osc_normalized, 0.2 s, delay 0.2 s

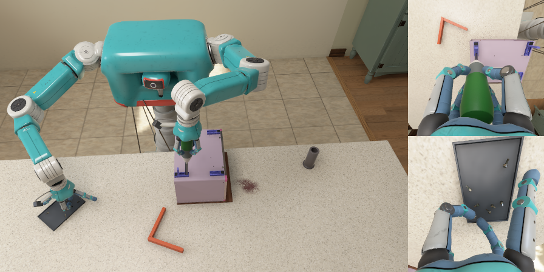R 536 -334 33, 0 0 -100, -100 -3 0, 8, tips 0 -11 111, 92 0 112, 0 11 111, -93 0 112. L 526 118 320, -1 -6 -100, -71 -70 5, 29, tips 0 23 122, 21 0 123, 0 -19 122, -21 0 122. Base. Camera 1139 148 1088, -65 2 -76, 5 100 -1

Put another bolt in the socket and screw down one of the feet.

[0.000, 0.000, 0.000, 0.000, 0.000, 0.000, 0.87, 0.000, 0.000, 0.000, 0.000, 0.000, 0.000, 0.000, 0.000, 0.000, 0.000, 0.000, 0.000, 0.006, 0.000, -0.006, 0.000, 0.000, 0.000, 0.77, 0.000, 0.000, 0.000, 0.000, 0.000, 0.000, 0.000, 0.000, 0.006, -0.006, 0.000, 0.006, 0.000, 0.000, 0.000]
